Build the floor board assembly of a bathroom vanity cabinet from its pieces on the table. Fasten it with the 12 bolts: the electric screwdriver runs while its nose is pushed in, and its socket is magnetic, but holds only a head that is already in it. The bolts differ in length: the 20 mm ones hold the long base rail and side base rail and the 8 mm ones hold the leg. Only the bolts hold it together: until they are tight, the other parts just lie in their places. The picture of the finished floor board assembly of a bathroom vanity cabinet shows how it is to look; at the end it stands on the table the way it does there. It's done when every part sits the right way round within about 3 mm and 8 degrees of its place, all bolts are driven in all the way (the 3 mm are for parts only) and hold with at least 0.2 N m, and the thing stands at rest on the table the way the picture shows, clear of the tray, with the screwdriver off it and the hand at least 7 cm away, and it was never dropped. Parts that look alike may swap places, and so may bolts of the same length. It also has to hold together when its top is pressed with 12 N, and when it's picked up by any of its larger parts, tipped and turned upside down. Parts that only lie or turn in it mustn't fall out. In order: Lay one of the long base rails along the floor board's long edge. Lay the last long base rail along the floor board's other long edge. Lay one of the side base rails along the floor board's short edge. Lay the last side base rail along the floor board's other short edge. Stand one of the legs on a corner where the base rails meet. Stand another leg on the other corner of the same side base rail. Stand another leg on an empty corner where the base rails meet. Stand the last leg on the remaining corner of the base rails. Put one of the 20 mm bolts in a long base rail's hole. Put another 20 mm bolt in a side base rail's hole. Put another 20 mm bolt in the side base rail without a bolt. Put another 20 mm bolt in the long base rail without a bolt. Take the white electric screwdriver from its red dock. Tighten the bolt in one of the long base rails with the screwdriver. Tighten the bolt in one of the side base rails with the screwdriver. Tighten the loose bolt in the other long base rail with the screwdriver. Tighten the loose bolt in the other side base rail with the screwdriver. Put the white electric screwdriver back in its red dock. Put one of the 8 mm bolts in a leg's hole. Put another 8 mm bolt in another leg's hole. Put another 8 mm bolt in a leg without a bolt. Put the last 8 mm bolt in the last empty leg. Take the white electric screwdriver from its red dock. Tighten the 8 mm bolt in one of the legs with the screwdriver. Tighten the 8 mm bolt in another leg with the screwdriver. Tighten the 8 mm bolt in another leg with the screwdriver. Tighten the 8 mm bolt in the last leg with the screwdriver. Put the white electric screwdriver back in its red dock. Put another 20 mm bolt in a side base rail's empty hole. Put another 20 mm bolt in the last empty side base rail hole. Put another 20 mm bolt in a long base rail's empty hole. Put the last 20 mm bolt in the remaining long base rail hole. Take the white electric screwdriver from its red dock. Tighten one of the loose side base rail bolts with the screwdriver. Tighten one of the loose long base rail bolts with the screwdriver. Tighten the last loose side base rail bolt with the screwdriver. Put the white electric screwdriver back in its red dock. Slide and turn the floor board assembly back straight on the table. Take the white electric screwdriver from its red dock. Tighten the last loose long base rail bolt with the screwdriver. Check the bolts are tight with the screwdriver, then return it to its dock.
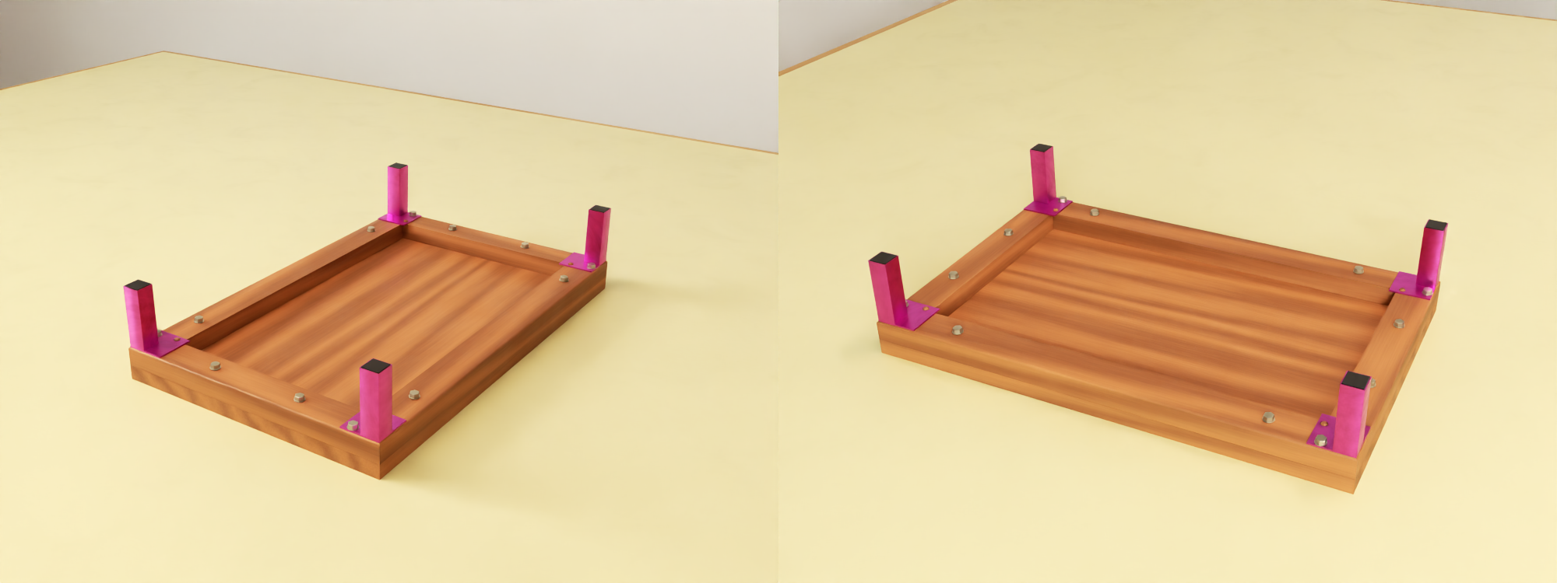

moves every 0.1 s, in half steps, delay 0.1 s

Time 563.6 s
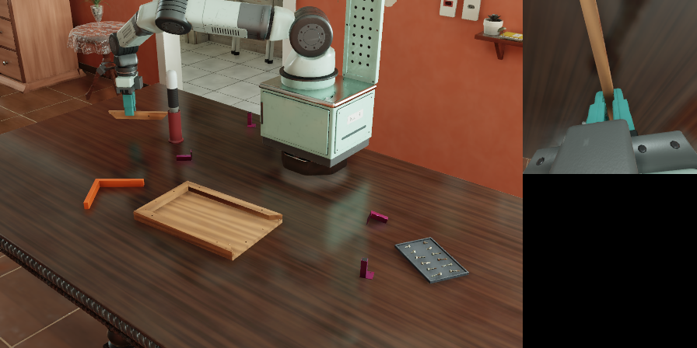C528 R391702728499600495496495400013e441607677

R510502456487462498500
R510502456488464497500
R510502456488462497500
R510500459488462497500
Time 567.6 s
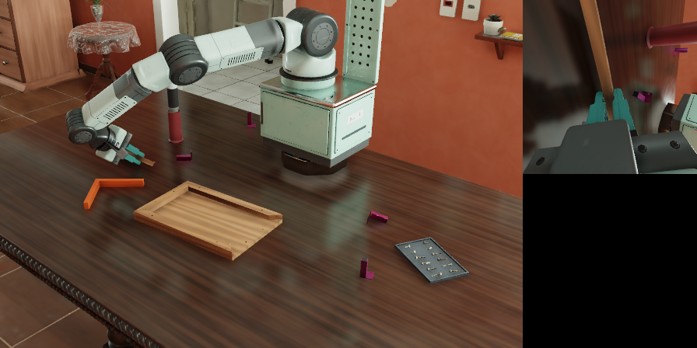C528 R410709658549567556544426551013e450626628

hold
hold
R500500500
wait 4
R500500500500500500514
R502498501500500500505
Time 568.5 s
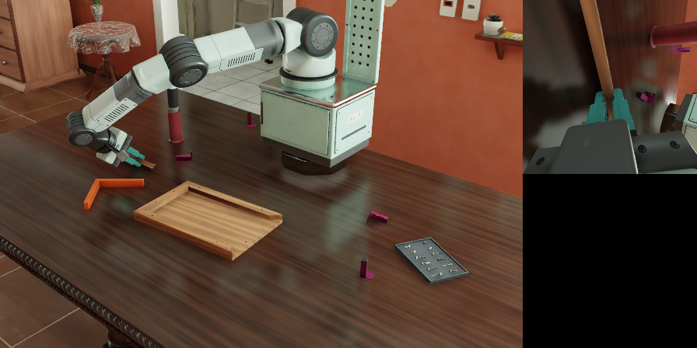C528 R410710659549567556544426551013e450628628

R501498503499500502510
R502496501497500505500
R502496501492500509510
R502498501485500512500e508452481
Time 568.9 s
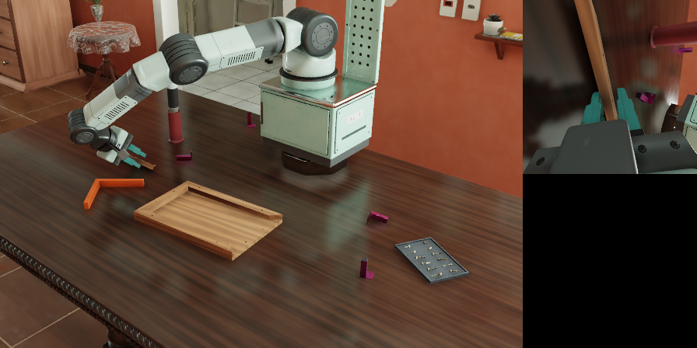C528 R410710659547569555546428552029e450626628

R501500503479500517506
R499500502474500521500
R500502500469500525507
R501504503469500525500
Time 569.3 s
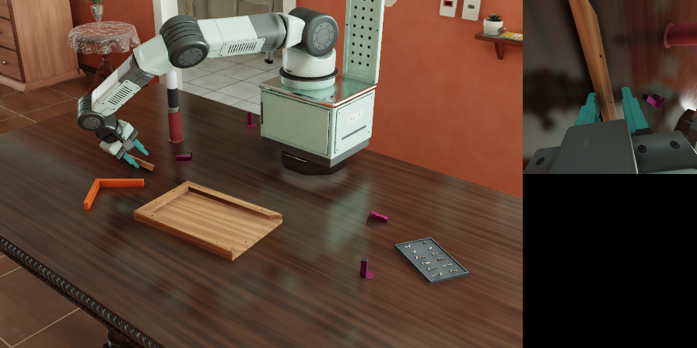C528 R410710659538582543554443562041e451614625

R502506504471500526505
R502506504471500526500
R502508501472500525500
R498508499473500523500
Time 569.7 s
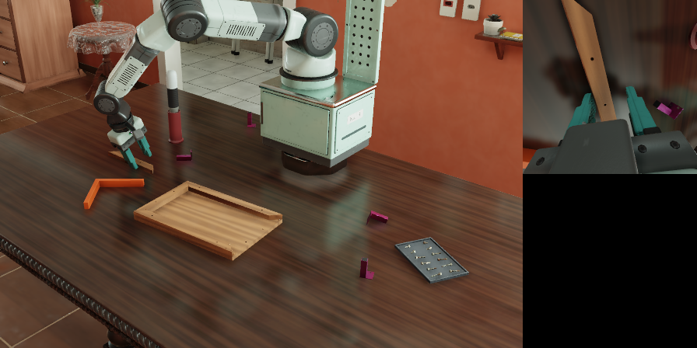C528 R411711660521595524562468572047e452598629

R497508498474500521500
R496508495477500521500
R498508496479500517500
R498506496484500513500
